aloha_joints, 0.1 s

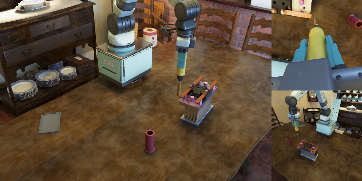R joints 12 24 -1 97 0 59 -39, 467 -131 342, 0 0 -100, 45 -89 0, 36. Camera 1024 -1010 877, -57 61 -55, 73 68 0
[0.205, 0.413, -0.010, 1.699, 0.001, 1.027, -0.681, 0.38]

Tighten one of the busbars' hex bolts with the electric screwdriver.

[0.119, 0.369, 0.011, 1.728, -0.004, 1.044, -0.574, 0.27]
